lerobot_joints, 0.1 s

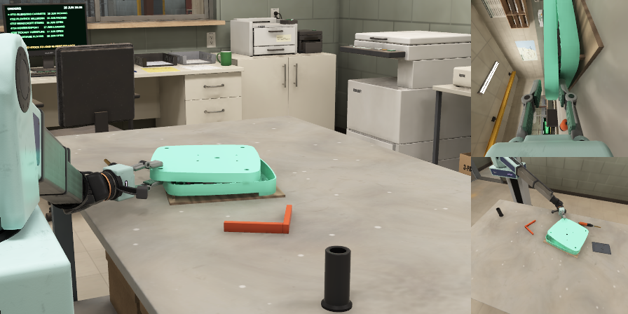R joints -71 68 220 220 -110 -50 29, 524 876 61, 91 42 -1, -1 0 -100, 30. Torso joints 675. Base. Camera 68 -632 473, 39 89 -23, 91 -41 -1
{"j1.pos": -71.3, "j2.pos": 67.6, "j3.pos": 219.9, "j4.pos": 219.9, "j5.pos": -110.1, "j6.pos": -50.4, "j7.pos": 29.5, "grip.pos": 32, "t1.pos": 675.0, "forward.pos": 0.0, "left.pos": 0.0, "turn_left.pos": 0.0}

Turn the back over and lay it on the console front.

{"j1.pos": -71.3, "j2.pos": 67.7, "j3.pos": 219.6, "j4.pos": 219.6, "j5.pos": -109.7, "j6.pos": -50.2, "j7.pos": 29.2, "grip.pos": 40, "t1.pos": 675.1, "forward.pos": 0.0, "left.pos": 0.3, "turn_left.pos": 0.0}
